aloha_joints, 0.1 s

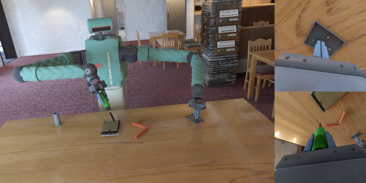R joints 95 32 -89 110 -95 71 19, 748 49 257, 23 32 -92, -86 51 -4, 35. L joints 49 83 -62 100 83 -78 152, 647 670 18, 0 -1 -100, -71 -70 0, 2. Torso joints 601. Base. Camera 2022 223 828, -92 2 -38, 6 100 -8
[0.861, 1.441, -1.082, 1.746, 1.446, -1.365, 2.650, 0.02, 1.652, 0.565, -1.545, 1.912, -1.651, 1.237, 0.329, 0.32, 0.601, 0.000, 0.000, 0.000]

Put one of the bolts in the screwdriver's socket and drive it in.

[0.882, 1.423, -1.065, 1.750, 1.474, -1.420, 2.618, 0.03, 1.652, 0.567, -1.544, 1.913, -1.651, 1.236, 0.329, 0.00, 0.601, 0.000, 0.000, 0.000]
